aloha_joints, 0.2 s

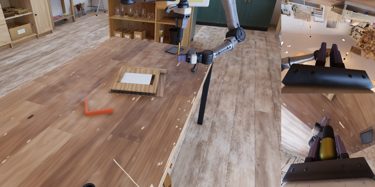R joints 82 27 -87 116 -97 93 -43, 425 -51 309, 1 0 -100, -75 -67 -1, 36. L joints 22 21 -53 83 124 -45 81, 427 -42 104, 0 -100 -6, 100 0 0, 13. Torso joints 416. Base. Camera 1817 -129 650, -85 -10 -51, -12 99 0
[0.378, 0.363, -0.922, 1.450, 2.162, -0.788, 1.418, 0.14, 1.438, 0.467, -1.515, 2.023, -1.691, 1.626, -0.749, 0.38, 0.416, 0.000, 0.000, 0.000]

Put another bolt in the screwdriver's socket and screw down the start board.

[0.378, 0.363, -0.922, 1.448, 2.162, -0.789, 1.418, 0.14, 1.444, 0.466, -1.510, 2.022, -1.685, 1.630, -0.750, 0.00, 0.417, 0.000, 0.000, 0.000]
